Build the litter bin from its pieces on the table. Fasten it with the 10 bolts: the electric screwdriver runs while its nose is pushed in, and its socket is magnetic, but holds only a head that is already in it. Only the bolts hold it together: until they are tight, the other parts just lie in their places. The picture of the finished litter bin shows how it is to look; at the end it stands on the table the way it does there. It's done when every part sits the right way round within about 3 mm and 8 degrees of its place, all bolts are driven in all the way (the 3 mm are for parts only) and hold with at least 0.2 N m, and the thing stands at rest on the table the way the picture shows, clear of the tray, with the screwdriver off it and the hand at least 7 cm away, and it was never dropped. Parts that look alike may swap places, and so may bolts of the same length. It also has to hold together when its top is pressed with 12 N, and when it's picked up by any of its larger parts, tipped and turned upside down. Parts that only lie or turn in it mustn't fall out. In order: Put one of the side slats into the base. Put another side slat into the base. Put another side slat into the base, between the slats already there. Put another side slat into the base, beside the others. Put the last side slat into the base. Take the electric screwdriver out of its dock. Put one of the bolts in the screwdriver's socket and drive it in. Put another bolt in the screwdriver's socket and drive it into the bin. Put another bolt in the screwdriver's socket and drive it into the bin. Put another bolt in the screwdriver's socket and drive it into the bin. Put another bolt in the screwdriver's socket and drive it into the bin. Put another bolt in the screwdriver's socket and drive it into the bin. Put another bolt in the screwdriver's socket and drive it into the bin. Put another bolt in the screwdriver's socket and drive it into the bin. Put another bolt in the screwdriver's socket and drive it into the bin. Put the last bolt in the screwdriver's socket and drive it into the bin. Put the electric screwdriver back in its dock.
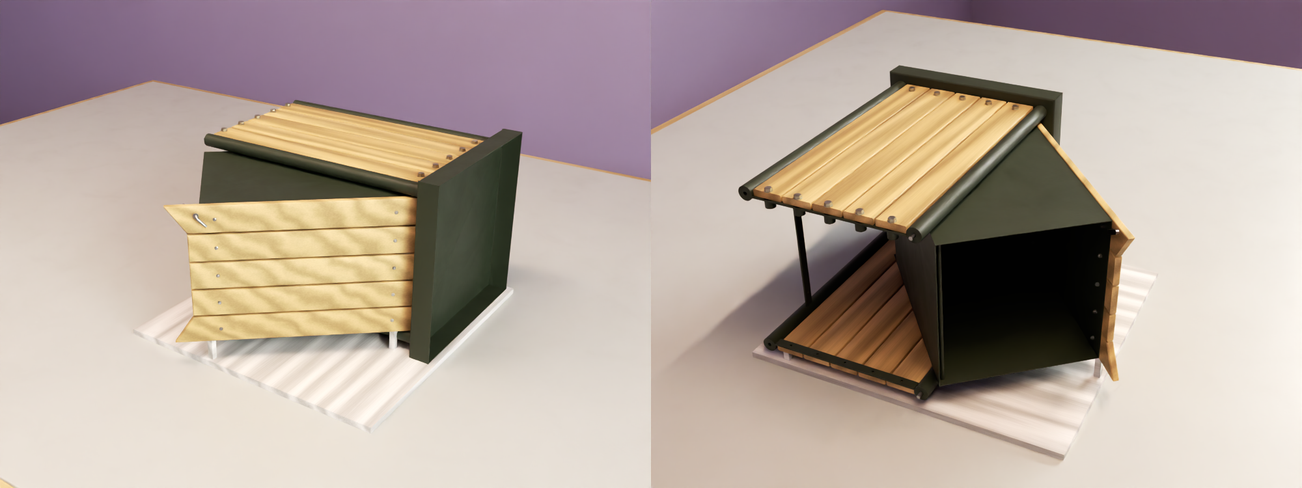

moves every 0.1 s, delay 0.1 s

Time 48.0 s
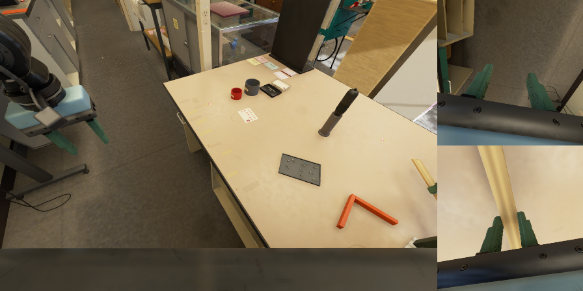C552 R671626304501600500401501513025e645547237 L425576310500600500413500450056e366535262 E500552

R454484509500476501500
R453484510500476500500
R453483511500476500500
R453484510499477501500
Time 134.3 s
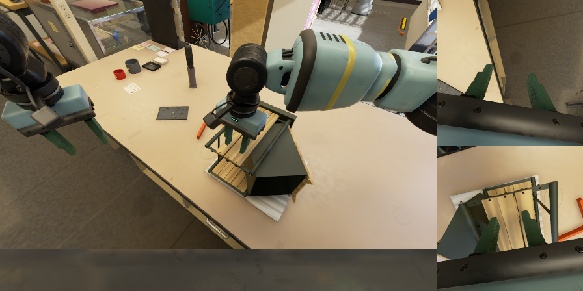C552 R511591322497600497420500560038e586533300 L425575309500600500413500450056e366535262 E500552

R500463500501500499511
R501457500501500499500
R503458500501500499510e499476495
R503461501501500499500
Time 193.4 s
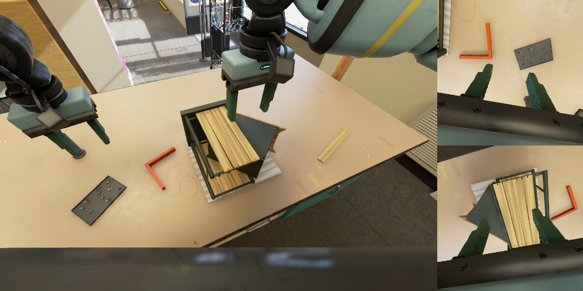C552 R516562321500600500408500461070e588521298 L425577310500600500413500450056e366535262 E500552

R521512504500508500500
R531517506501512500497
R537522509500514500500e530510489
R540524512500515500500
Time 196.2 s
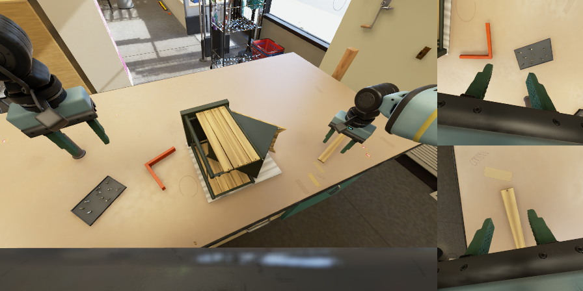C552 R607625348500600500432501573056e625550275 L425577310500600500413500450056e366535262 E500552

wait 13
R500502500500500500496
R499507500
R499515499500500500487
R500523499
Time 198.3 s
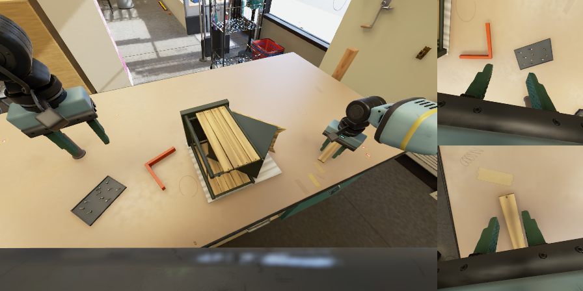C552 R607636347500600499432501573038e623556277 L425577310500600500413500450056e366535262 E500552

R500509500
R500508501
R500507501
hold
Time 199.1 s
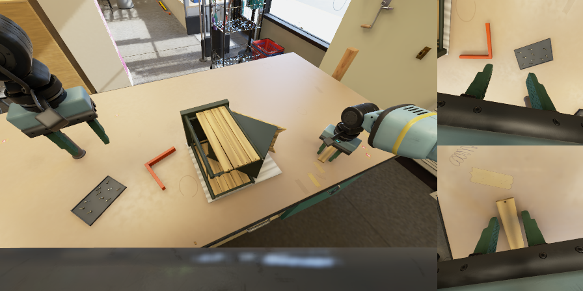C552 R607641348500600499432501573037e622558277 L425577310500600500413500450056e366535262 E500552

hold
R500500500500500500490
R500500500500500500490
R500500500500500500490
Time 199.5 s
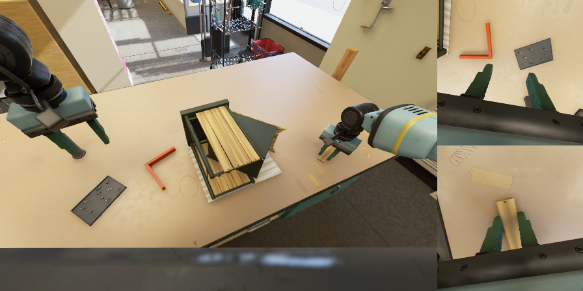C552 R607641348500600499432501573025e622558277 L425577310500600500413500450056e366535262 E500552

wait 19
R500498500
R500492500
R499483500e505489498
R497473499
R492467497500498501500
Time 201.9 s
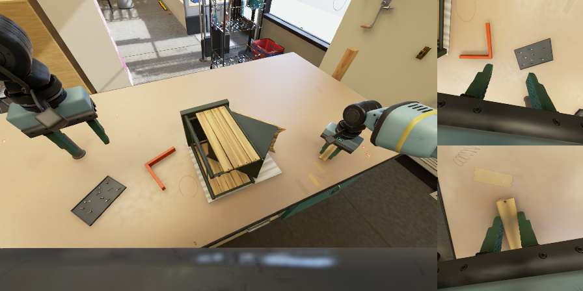C552 R606636347501600500432501573025e624554276 L425577310500600500413500450056e366535262 E500552

R485466494500494501500
R477467492500490500500
R471468491500488500500
R468469489499487500500e501485501
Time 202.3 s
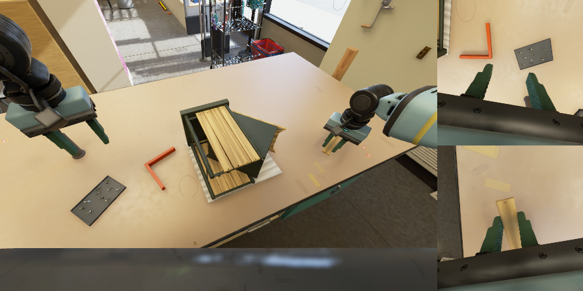C552 R599621345500600500424500565025e626548274 L425576310500600500413500450056e366535262 E500552

R467468488499487500500
R467468488500487500500
R467469489500487500500
R467469490499487500500
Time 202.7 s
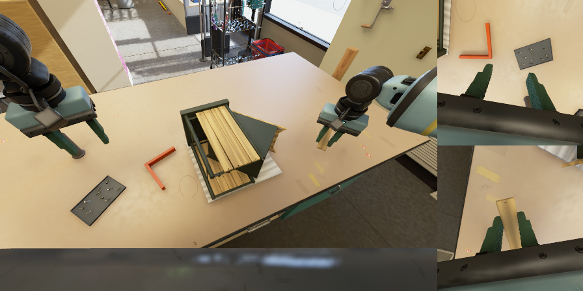C552 R584607339500600500413500549025e626542275 L425576310500600500413500450056e366535262 E500552

R467468490499487500500
R467467489500487500500e492484508
R467468488500487500500
R465472488500486500500
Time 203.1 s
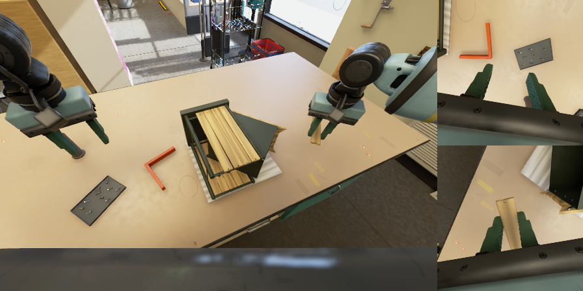C552 R572594335500600500406500533025e624538278 L425576310500600500413500450056e366535262 E500552

R463476488499486500500
R461478487499487500500
R458481486500486500500e480488516
R456485486500486501500
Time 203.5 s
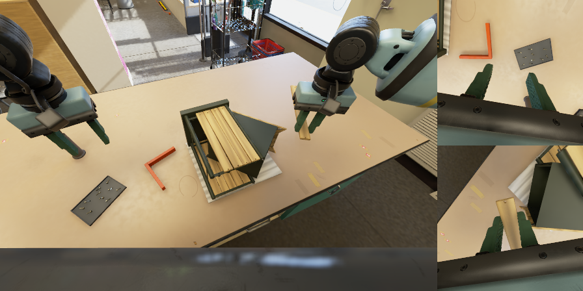C552 R556583329501600500401501512025e617534284 L425577310500600500413500450056e366535262 E500552

R455490486500487501500
R455495485500487500500
R456500484500487500500e471495517
R457502484500487500500
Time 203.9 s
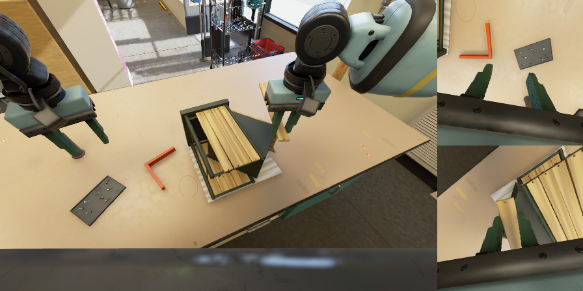C552 R534578321501600500401501489025e603529293 L425576310500600500413500450056e366535262 E500552

R456502484500487500500
R456501485500487501500
R458500488500488501500
R465499490500490500500
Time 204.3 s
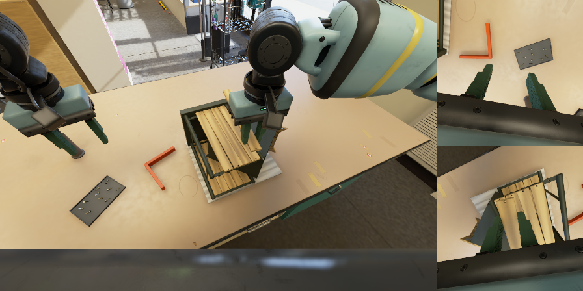C552 R515578314501600500405501470025e588528299 L425576309500600500413500450056e366535262 E500552

R476500493500493500500
R487501496500496501500e489497502
R495501498500498501500
R499500499
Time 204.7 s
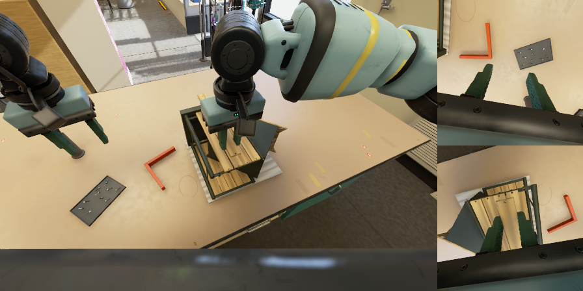C552 R506579312501600500408500461025e582528301 L425576309500600500413500450056e366535262 E500552

hold
hold
hold
hold
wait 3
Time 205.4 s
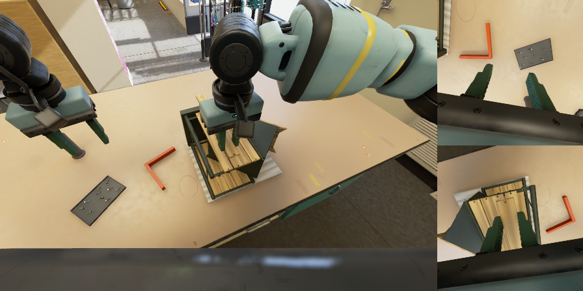C552 R505579312500600500408500461025e582528301 L425576310500600500413500450056e366535262 E500552

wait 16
R498504500
R495510499
R491517497
R487523496499500499500
R486525497
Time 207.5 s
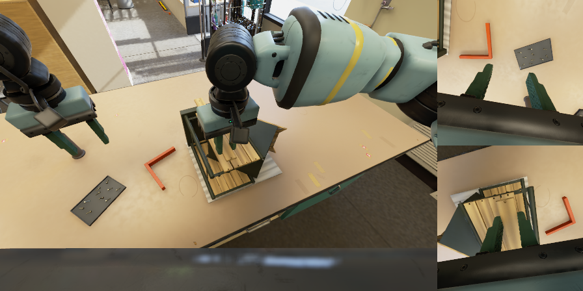C552 R503583311500600500408500461025e580531301 L425576310500600500413500450056e366535262 E500552

R487524498
R491518498
R495512499
R497509501
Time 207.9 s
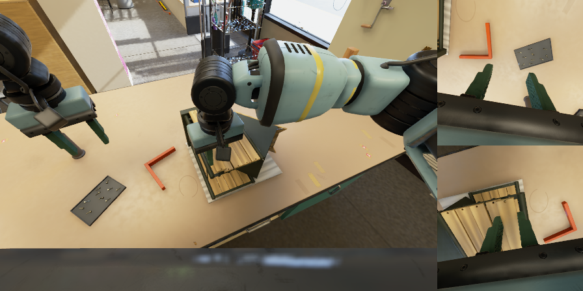C552 R498593310501600499408501461025e574536303 L425576310500600500413500450056e366535262 E500552

R498508501499500500500
R499505501
R499502500498499499500
R499501500498500499500
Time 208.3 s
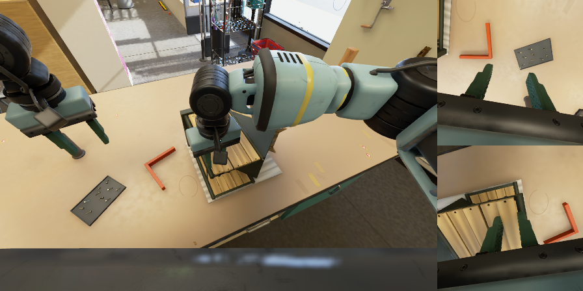C552 R497596310501600498408500461025e573538303 L425576310500600500413500450056e366535262 E500552

R499501499
R500501500499501500500
R500501501
hold
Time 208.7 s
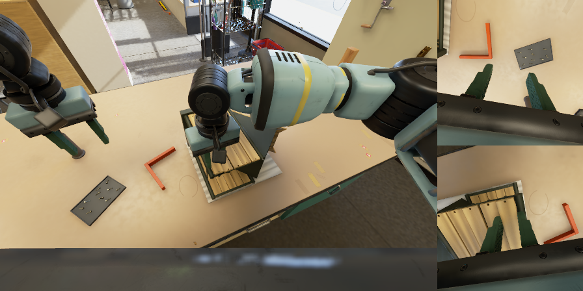C552 R497596310502600496408500461025e573538303 L425576310500600500413500450056e366535262 E500552

R500501501499499499500
R500501500
R500501500499500499500
hold
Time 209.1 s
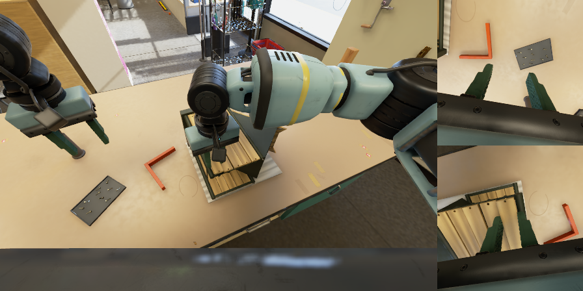C552 R497596310502600496408500460025e572538303 L425576310500600500413500450056e366535262 E500552

hold
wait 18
R500501500500501500515
R500501500500501500508
hold
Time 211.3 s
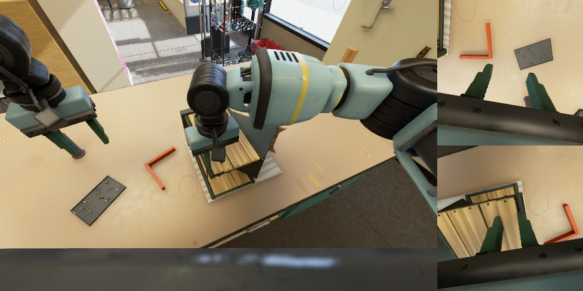C552 R497596310502600496408501461031e572538303 L425576310500600500413500450056e366535262 E500552

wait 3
R500499499
R499494499
R499487500500500500505
R501481501e501486499
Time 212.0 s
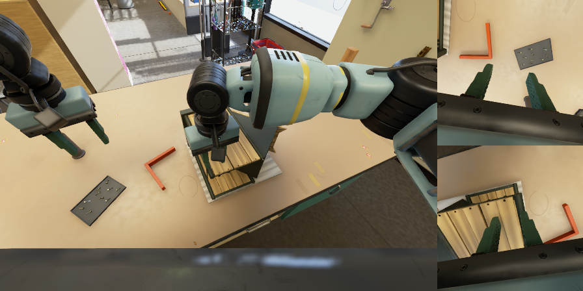C552 R496595310503600495408500461033e572538303 L425576310500600500413500450056e366535262 E500552

R503473503500500500513
R505465504501500501500
R507461504502500501525
R509459505
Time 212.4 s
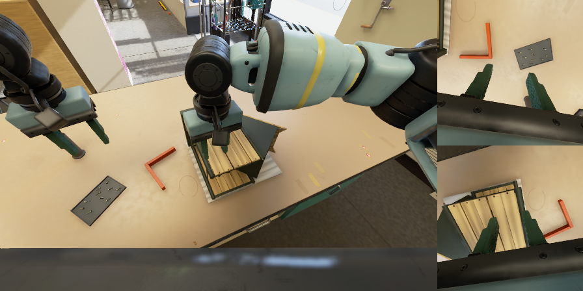C552 R498584311502600496408500461046e573531303 L425577310500600500413500450056e366535262 E500552

R510461505501500500509
R509464506502500501500e506479495
R506470505502500501503
R503480503
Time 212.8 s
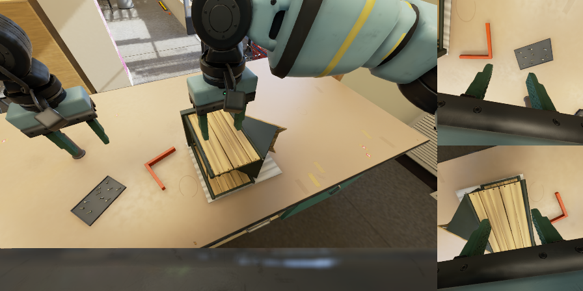C552 R502567314501600499408500461067e577522301 L425576310500600500413500450056e366535262 E500552

R501490502
R500497501
hold
hold
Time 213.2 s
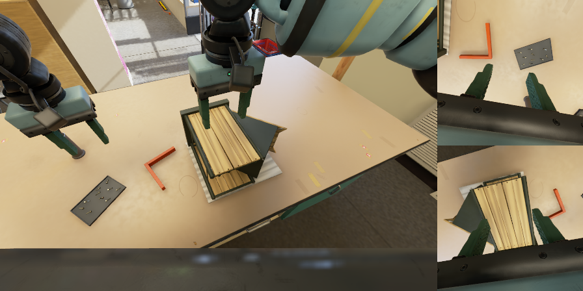C552 R502561314500600500408500461070e577519300 L425576310500600500413500450056e366535262 E500552

hold
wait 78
B500503507
B499508519
B497515534
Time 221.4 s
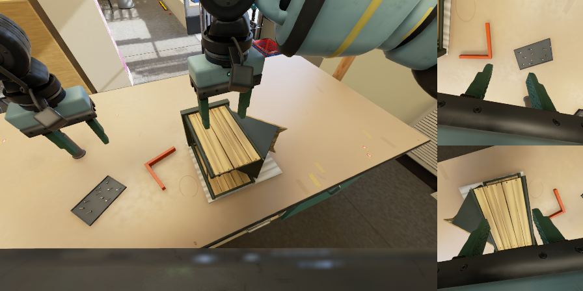C552 R502561314500600500408500461070e576519300 L425576310500600500413499450056e365535262 E500552

B495521547
B495525557
B494528565
B493530570
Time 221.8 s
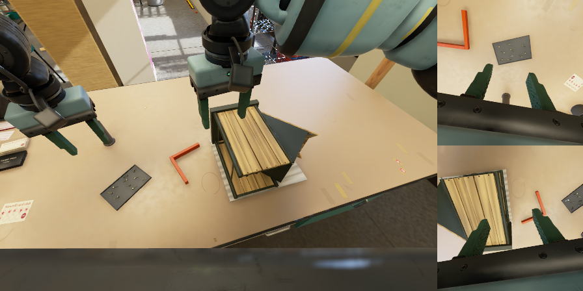C552 R502561314500600500408500461070e577519300 L425576310500600500413500450056e366535262 E500552

B493531572
B493531570
B494529565
B495525557
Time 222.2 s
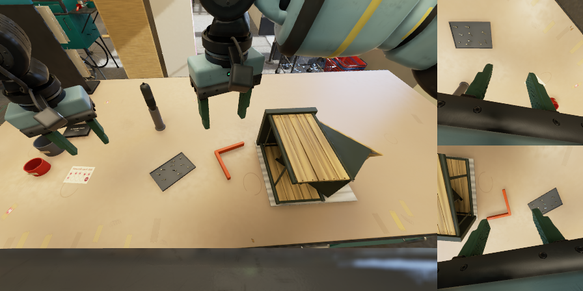C552 R502561314500600499408500461070e577519300 L425576310500600500413500450056e366535262 E500552

B496520547
B497515535
B498509521
B499503509
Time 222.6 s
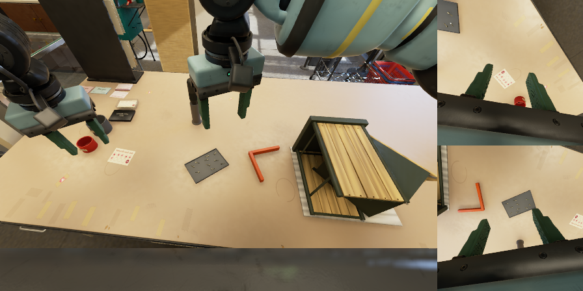C552 R502561314501600500408500461070e577519300 L425576310500600500413500450056e366535262 E500552

B502503510
B504509522
B506516537
B507522550
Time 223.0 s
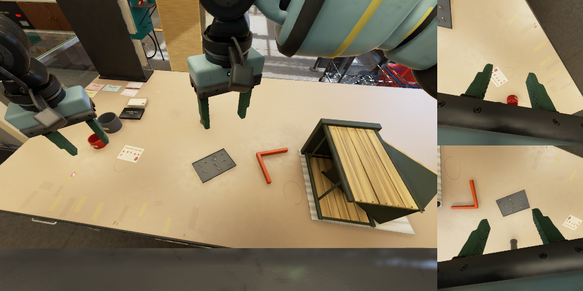C552 R502561314500600500408500461070e573519302 L424576309499600500413499450056e362535260 E500552

B509526560
B510529568
B510530571
B510530572
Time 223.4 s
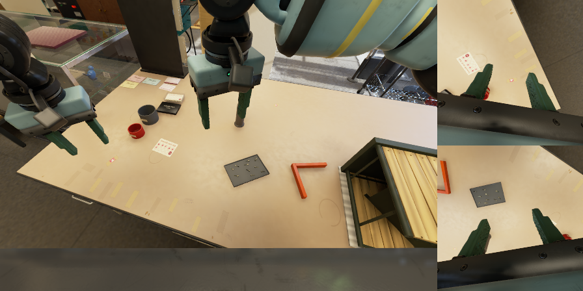C552 R502561314500600500408500461070e572519302 L425576310500600500413500450056e362535258 E500552

B509529569
B509527564
B508523556
B506518545
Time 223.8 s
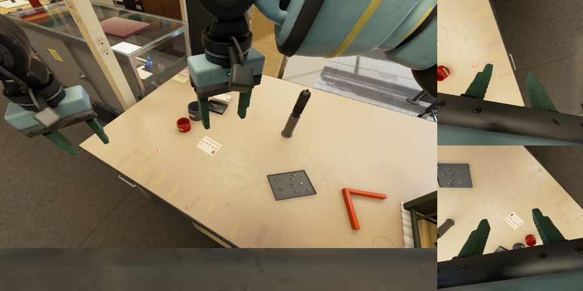C552 R502561314501600499408500461070e577519300 L425576310500600500413500450056e366535262 E500552

B504513532
B503507518
hold
hold
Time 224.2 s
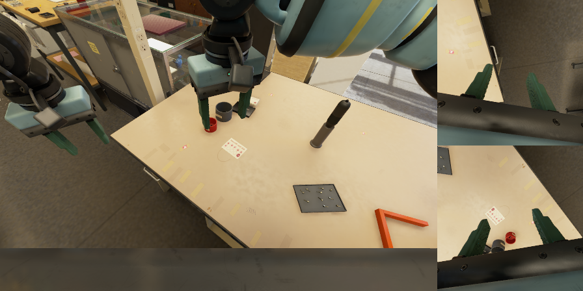C552 R502561314501600500408500461070e577519300 L425576310500600500413500450056e366535262 E500552

hold
hold
hold
hold
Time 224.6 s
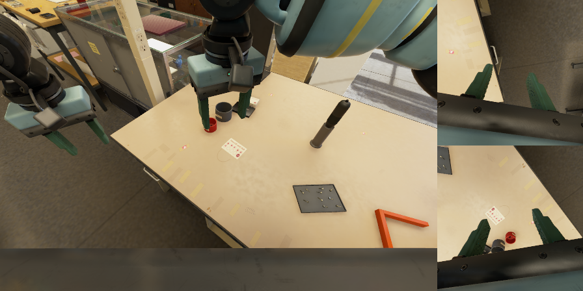C552 R502561314500600500408500461070e577519300 L425576310500600500413500450056e366535262 E500552

hold
hold
hold
hold
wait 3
